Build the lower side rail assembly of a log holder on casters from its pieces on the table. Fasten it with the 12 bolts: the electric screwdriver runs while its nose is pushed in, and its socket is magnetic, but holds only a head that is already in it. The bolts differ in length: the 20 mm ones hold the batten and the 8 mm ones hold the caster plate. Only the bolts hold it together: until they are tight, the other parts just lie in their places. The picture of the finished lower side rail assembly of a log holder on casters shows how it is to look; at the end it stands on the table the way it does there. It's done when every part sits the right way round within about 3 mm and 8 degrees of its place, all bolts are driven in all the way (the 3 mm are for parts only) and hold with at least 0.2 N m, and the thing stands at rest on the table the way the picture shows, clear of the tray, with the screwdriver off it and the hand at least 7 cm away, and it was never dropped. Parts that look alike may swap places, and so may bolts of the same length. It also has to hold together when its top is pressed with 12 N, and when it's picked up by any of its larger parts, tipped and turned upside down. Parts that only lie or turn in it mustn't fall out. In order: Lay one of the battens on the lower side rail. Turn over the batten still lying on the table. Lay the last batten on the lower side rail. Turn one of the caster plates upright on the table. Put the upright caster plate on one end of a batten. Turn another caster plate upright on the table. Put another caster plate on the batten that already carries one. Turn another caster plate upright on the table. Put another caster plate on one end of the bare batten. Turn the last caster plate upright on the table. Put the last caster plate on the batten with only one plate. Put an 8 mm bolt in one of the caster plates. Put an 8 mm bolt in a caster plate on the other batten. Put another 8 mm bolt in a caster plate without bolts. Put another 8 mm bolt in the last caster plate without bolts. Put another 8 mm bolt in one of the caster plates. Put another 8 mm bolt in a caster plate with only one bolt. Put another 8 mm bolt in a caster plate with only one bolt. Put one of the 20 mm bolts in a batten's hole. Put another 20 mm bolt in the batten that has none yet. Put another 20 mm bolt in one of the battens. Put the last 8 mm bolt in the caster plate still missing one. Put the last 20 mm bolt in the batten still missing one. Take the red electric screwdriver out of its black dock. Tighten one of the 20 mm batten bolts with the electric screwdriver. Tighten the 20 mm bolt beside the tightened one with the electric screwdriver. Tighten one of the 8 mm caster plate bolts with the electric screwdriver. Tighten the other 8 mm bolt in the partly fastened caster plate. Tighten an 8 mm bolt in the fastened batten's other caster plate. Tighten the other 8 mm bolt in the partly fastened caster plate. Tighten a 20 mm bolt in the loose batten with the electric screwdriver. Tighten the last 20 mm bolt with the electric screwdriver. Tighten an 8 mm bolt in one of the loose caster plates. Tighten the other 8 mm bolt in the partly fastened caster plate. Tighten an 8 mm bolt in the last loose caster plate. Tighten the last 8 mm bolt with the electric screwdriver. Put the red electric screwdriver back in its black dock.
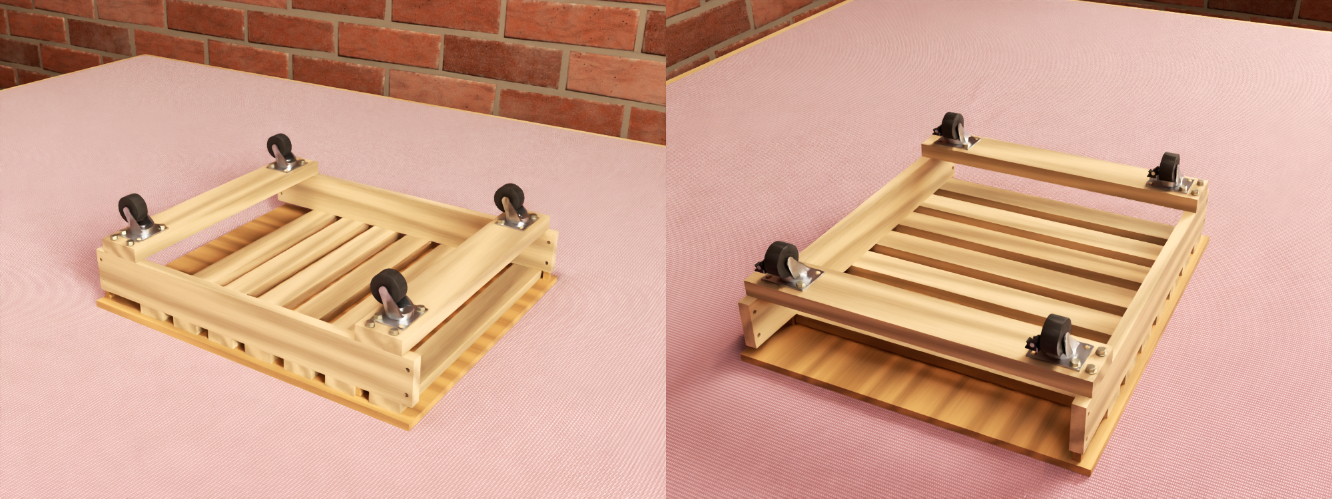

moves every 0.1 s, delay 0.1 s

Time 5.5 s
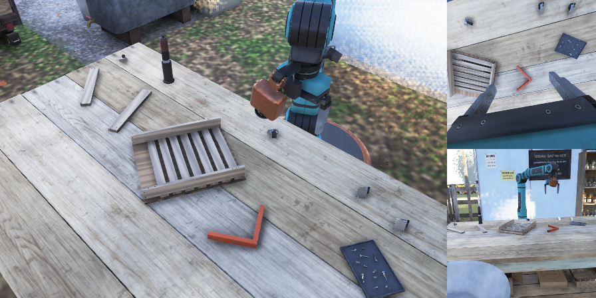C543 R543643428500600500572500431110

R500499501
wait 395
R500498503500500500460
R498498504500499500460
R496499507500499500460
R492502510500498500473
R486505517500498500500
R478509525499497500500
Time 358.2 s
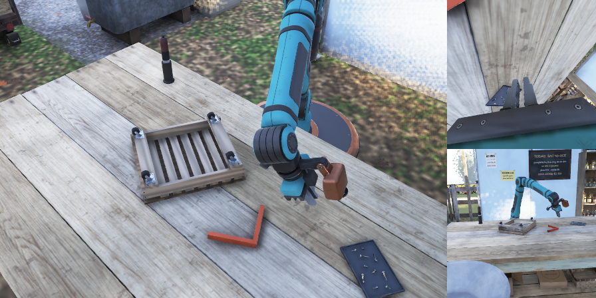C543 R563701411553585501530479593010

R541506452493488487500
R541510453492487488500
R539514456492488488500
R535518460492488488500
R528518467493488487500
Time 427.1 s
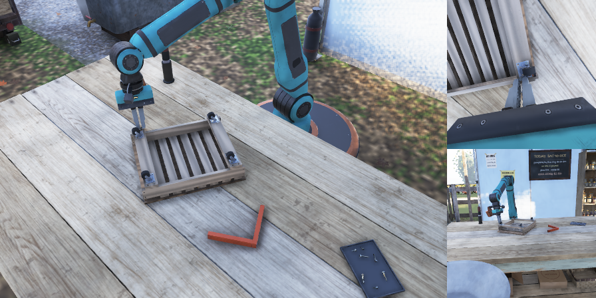C543 R433702495505598483405500470006

hold
R501500500
R501500500
hold
hold
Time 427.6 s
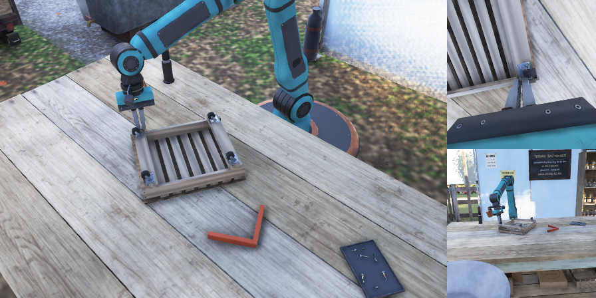C543 R433703494505598483405500470006

hold
hold
hold
hold
R501499500
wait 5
R501499501
R500500501
R500501501
hold
R501501500
R501501501
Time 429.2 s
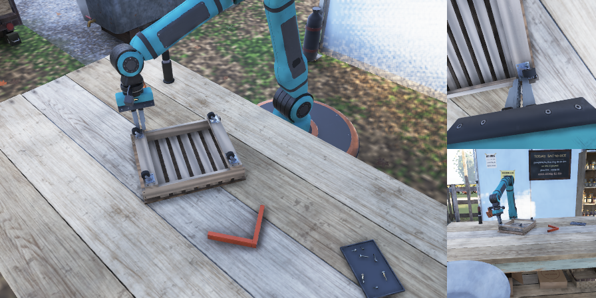C543 R433704495505598483405500470006

R501501501
R501501501
hold
hold
R501499500
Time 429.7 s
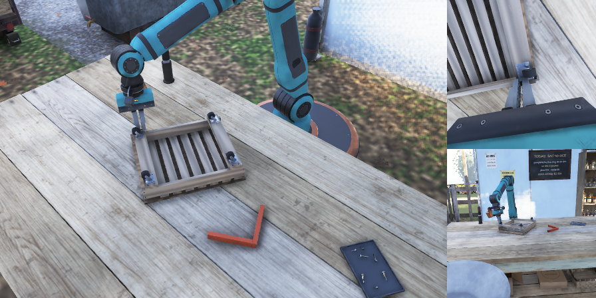C543 R433705495505598483405500470006

R501500500
hold
R501501501
R501501501
hold
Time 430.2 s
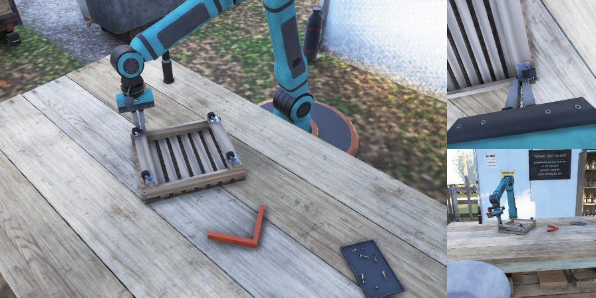C543 R433705495505598483405500470006

hold
hold
hold
hold
hold
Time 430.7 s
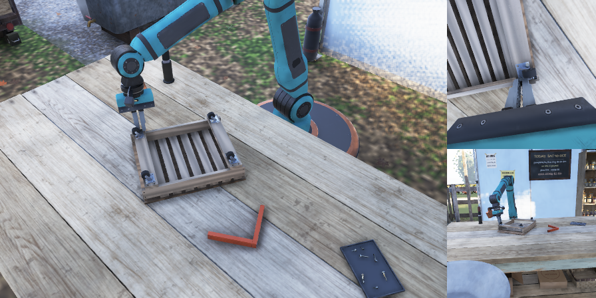C543 R433705495505598483405499470006

hold
hold
hold
hold
R501500501498500499500
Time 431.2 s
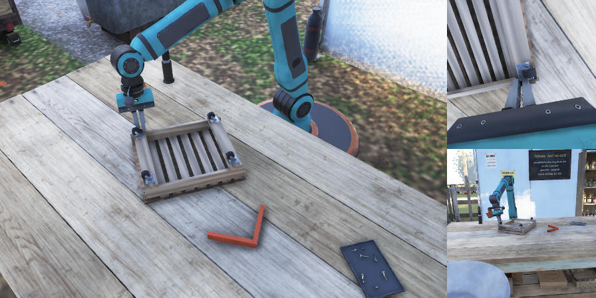C543 R433705495505598483405499470006

R501499500494500498500
R501499500492500497500
R501498500492500497500
R501498500494500498500
hold
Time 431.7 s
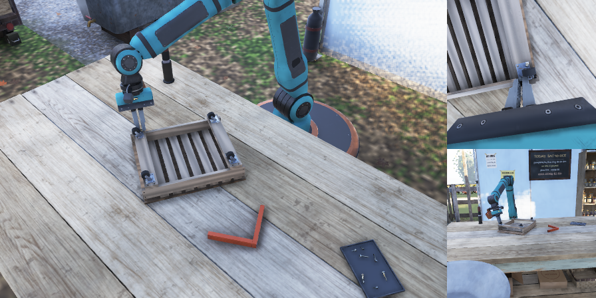C543 R433705495509596474405500470006

hold
R501499500500500500504
hold
hold
hold
